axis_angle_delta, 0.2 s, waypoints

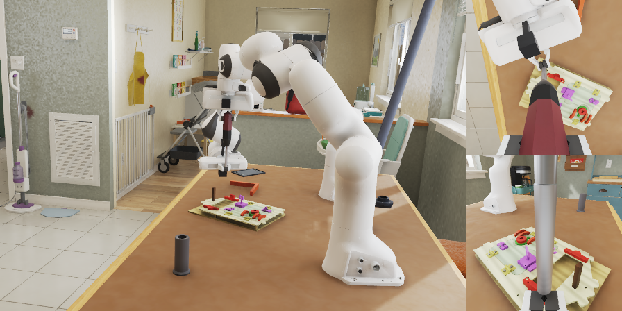R 519 -185 128, -34 94 -10, 94 34 0, 1. L 517 -173 340, 0 -2 -100, -100 0 0, 34. Camera 208 1623 590, 15 -96 -22, -99 -16 4

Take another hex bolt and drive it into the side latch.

right position: 0.0 0.0 0.0; rotation: -0.98 -0.17 0.07 0.7; gripper: 0.0
left position: 0.0 0.0 -0.3; rotation: 0.51 -0.85 -0.10 0.5; gripper: 0.0
